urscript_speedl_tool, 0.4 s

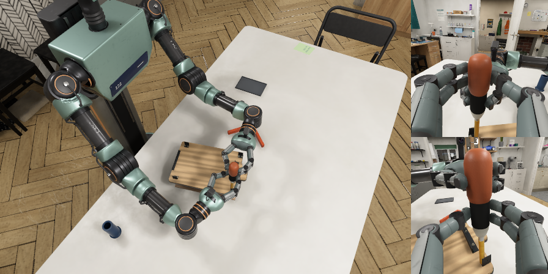R 48 886 421, 66 2 75, 75 -1 -66, 22, tips 0 -19 145, 12 21 146, -12 20 146. L 55 839 429, -37 0 -93, -93 0 37, 27, tips 0 22 145, 12 -22 146, -12 -22 146. Base. Camera 1088, -4 83 56, 100 5 0

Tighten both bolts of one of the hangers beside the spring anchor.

speedl(in_tool([0.006, 0.000, 0.000, 0.00, 0.00, 0.00]), a=5) # right
rq_move(240) # right
set_thumb([0.000, 0.000, 0.000]) # right
set_index([0.000, 0.000, 0.000]) # right
set_middle([0.000, 0.000, 0.000]) # right
speedl(in_tool([0.006, 0.001, 0.000, 0.00, 0.00, 0.00]), a=5) # left
rq_move(230) # left
set_thumb([0.000, 0.000, 0.000]) # left
set_index([0.000, 0.000, 0.000]) # left
set_middle([0.000, 0.000, 0.000]) # left
set_base([0.000, 0.000, 0.000])
